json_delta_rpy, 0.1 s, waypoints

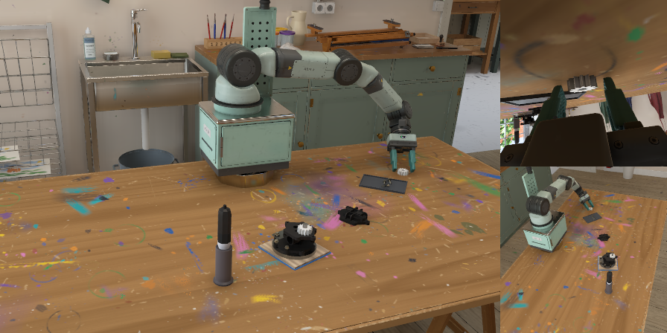R 133 542 22, 69 -28 -67, 38 93 0, 52. Camera 1626 -619 775, -86 34 -39, 35 94 4

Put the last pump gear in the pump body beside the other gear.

{"arm": {"position": {"x": -0.2, "y": -0.4, "z": -1.6}, "rotation": {"roll": 0.2, "pitch": 0.4, "yaw": -0.8}, "grip": 0.00}}
